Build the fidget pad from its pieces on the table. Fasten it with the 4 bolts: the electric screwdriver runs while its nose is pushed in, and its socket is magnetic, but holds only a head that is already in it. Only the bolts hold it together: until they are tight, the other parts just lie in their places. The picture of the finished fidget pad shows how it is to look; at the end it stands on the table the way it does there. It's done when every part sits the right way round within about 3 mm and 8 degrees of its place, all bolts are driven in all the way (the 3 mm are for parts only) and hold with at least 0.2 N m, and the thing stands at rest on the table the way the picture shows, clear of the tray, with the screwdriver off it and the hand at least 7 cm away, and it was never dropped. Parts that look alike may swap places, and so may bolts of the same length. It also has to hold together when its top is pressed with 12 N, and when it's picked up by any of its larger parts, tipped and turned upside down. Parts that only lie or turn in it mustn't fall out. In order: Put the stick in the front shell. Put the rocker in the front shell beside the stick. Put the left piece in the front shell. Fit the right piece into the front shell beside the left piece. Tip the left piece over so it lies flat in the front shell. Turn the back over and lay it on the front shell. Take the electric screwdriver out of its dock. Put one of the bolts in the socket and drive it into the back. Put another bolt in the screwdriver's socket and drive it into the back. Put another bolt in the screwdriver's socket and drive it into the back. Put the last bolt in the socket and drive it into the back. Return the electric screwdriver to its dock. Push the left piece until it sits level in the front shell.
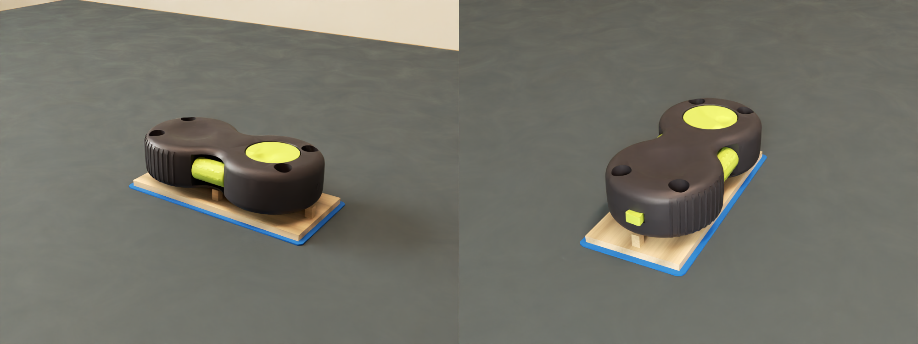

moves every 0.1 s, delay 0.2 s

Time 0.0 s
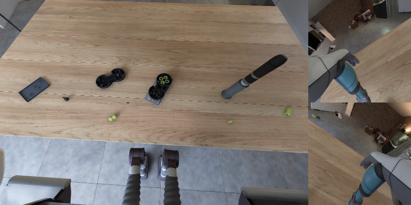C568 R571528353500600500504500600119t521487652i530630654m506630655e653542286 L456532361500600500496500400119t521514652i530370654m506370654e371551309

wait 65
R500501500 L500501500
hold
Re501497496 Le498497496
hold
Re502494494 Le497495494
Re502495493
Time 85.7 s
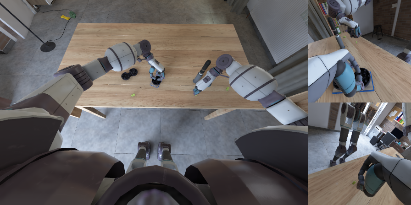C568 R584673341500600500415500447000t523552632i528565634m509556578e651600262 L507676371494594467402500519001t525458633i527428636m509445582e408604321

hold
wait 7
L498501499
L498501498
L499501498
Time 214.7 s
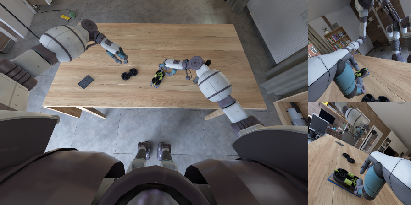C568 R522664380462592513418460540008t524538633i526579636m509554592e619629267 L449642382536592485416539537014t524466633i526418635m509446593e367581305

R535462496495511493500 L512505506510485507500t500502500i500498500
R537459495495512493500 L513506507510484507500t500504500i500496500
R537458493495512493500 L513507507510484507500i500499500
R537459493494512493500 L514508507510484507500t500505500i499495499e489491491
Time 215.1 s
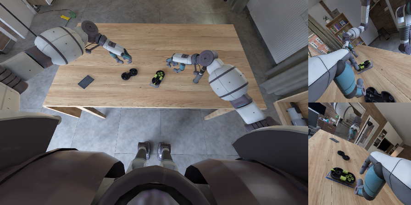C568 R536650378472595512422470554008t524538633i526579636m509554592e630622265 L453645385528596502406526524020t524470633i525413635m509446593e361579300

R535462493494511493500 L514507506510484508500t499507505i498493504
R534463494494511493500 L514506507511484508500t497510511i498492509
R534464494495511493500 L514505507511484507500t496510515i497493514
R535463495495512492500 L514506506511485507500t498509514i498490514
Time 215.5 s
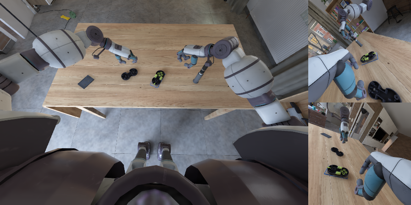C568 R552634375484598508430482569008t524538633i526579636m509554592e641612264 L458648388514597519401513504030t524477636i524406638m509446593e358576297

R534464495494511493500 L514507506511485507500t502511509
R530466497495510494500 L514507507510485508500t502511504i500490504
R524473498496508495500 L515507508510484508500t501510501i500489501
R517481499497506496500 L515506509511484508500t500511500i500488500
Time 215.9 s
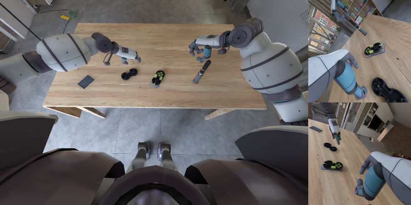C568 R566619373494600503441494580008t524538633i526579636m509554592e649601264 L462651392498594534401504484050t522491653i521394654m509446593e357574297

R511489500498503497500 L515506509511484508500t500512500i500489500
R504495500 L514506509511484508500t499511500i500490499
R501499500 L515506509511484508500t499511498i500491498
L515507508511484508500i501494499
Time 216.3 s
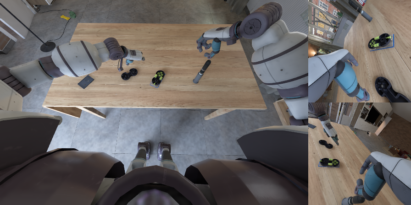C568 R573612373499600500447499585008t524538633i526579636m509554592e653595265 L467653396479588543407496462073t522505653i521378654m509446593e362581299

L515507508511484509500t500503499
L515507509511484509500
R500500500 L515507509511484509500
L515508509510484509500
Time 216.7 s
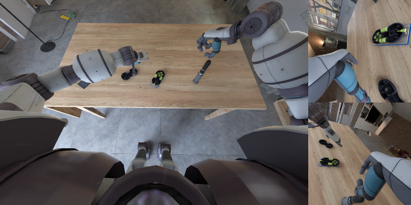C568 R573612373500600500447500585008t524538633i526579636m509554592e653595266 L472656399460578548419493442085t521513652i522371653m509446593e373595302

L515508509510484509500
L515508510511484509500
L515509510511484509500e546521513
L515510510510484509500
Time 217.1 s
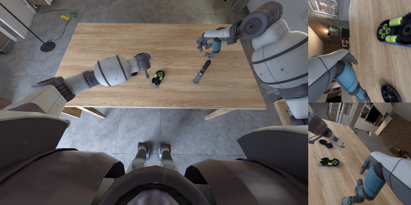C568 R573612373500600500447500585008t524538633i526579636m509554592e653595266 L477658403441566546434494425085t521514652i522371653m509446593e388606306

L514510509509486508500
L511515506507489506500
L507517504505493504500
L503519502503496503500
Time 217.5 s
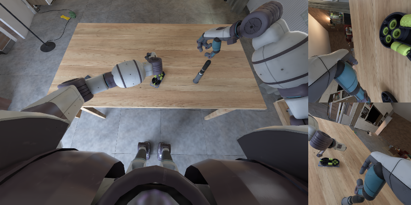C568 R573612372500600500447500585008t524538633i526579636m509554592e653595266 L482662407426554540452498412085t522514652i522371653m509446593e406614311

R500500500500501500500 L502518500
R500500500 L501514499
L500508500
hold
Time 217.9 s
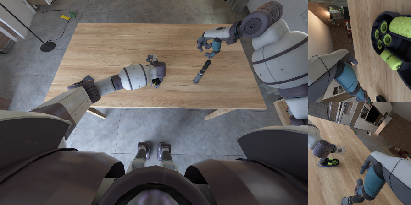C568 R573612373500600500447500585008t524538633i526579636m509554592e653595266 L483669408422550537457499410085t522514652i522371653m509446593e415618311

hold
hold
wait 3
Li502499500m499499510
Li507499500m498493532
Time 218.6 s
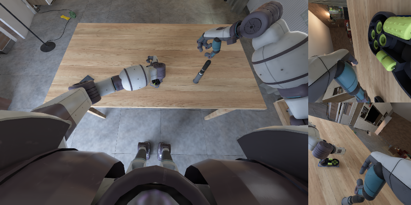C568 R573612373500600500447500585008t524538633i526579636m509554592e653595266 L483670408422550538456500410085t522514652i522371653m509446593e415619311

Li508500501m498461555
Li508500501m500436548
Li505500500m501441526
Lm503466505
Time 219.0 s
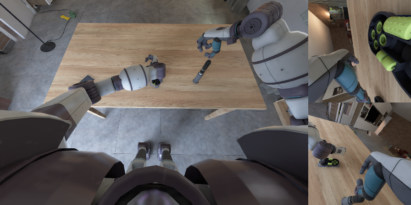C568 R573612373500600500447500585008t524538633i526579636m509554592e653595266 L483670408422550538456500410096t521514652i529370653m506425641e415619311

Lm502482500
Lm501490500
hold
hold
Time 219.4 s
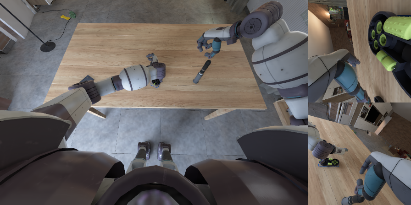C568 R573612373500600500447500585008t524538633i526579636m509554592e653595266 L483670408422550538456500410119t521514652i533375655m509372655e415619311

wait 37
L501501499
L505501498
L510500496e506500503
L519499492500500499500
L527499489499500498500
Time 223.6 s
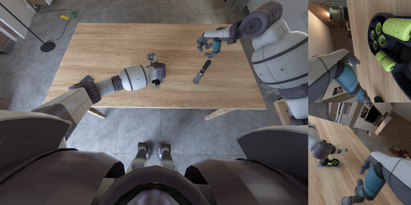C568 R573612373500600500447500585008t524538633i526579636m509554592e653595266 L484671407422550538456500410119t521514652i533376655m509370655e416619311

L532500486
L532499486499500499500e523505502
L533499486
L534498487499500498500
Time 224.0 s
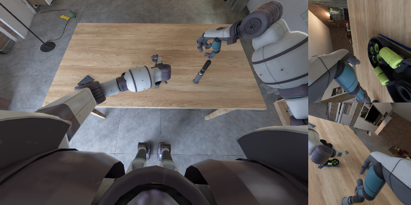C568 R573612372500600500447500585008t524538633i526579636m509554592e653595266 L493670403423552537456500410119t521514652i533376655m509370655e422621311

L535500486
L534499486e526504501
L533500486500500499500
L532500487499500498500
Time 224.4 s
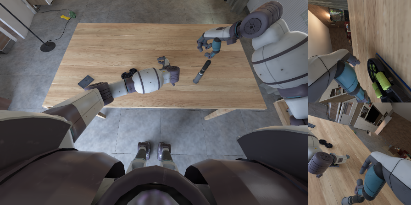C568 R573612373500600500447500585008t524538633i526579636m509554592e653595266 L507670398424554537456499410119t521514652i533376655m509370655e432624311

L529501488
L523502490
L514503494
L506503497500500499500
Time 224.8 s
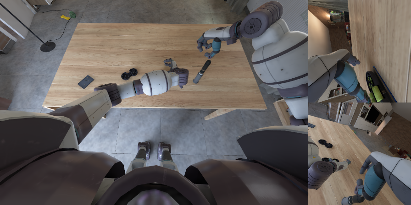C568 R573612373500600500447500585008t524538633i526579636m509554592e653595266 L521670393425556536456499410119t521514652i533376655m509370655e443625311

L501503500
L500504500
L500503500
L501503500
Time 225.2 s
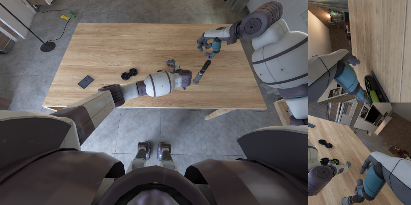C568 R573612373500600500447500585008t524538633i526579636m509554592e653595266 L524671391425556536456500410119t521514652i533376655m509370655e446626310

hold
L502501499
L503501499
L503501499e502498502
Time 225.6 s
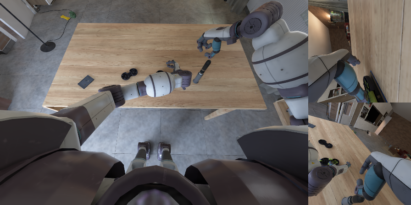C568 R573612373500600500447500585008t524538633i526579636m509554592e653595266 L525673391425556536456500410119t521514652i533376655m509370655e446626310

L502499499
R500500500 L501497500t502500500
L500497500
L500495500
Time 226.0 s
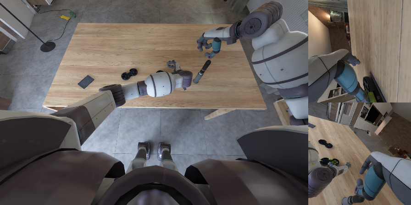C568 R573612373500600500447500585008t524538633i526579636m509554592e653595266 L526672391426556536456500410119t521514652i533376655m509370655e447626311

L500494500
L499495501
L496497502
L491499504
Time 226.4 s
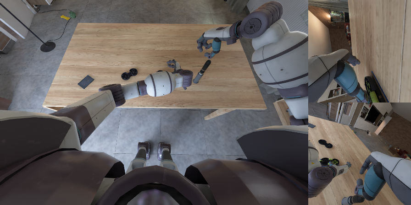C568 R573612373500600500447500585008t524538633i526579636m509554592e653595266 L526671391426556536456500410119t522514652i533376655m509370655e447626311

L484501507
L480502509
L482503508
L489504506
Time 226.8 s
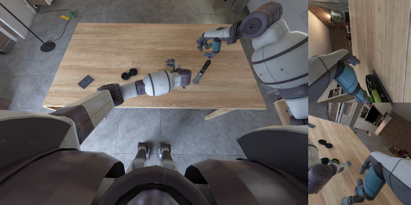C568 R573612373500600500447500585008t524538633i526579636m509554592e653595266 L522670392426556536456500410119t522514652i533376655m509370655e444625311

L494505503
L498504501
L500503500
L500503500
